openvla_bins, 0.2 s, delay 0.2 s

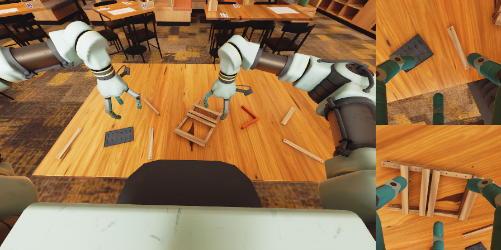R 140 -78 573, 0 59 81, -77 51 -37, 95, tips 0 -59 147, 47 27 147, -47 27 147. L -259 -71 518, 0 58 81, 98 -14 11, 82, tips 0 55 147, 40 -23 147, -40 -23 147. Base. Camera 595, 0 -58 -81

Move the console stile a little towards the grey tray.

120 128 145 128 118 112 163 128 108 130 156 144 134 100 144 134 104 151 144 128 122 119 100 128 122 128 128 128 128 128 128 128 128 128 128
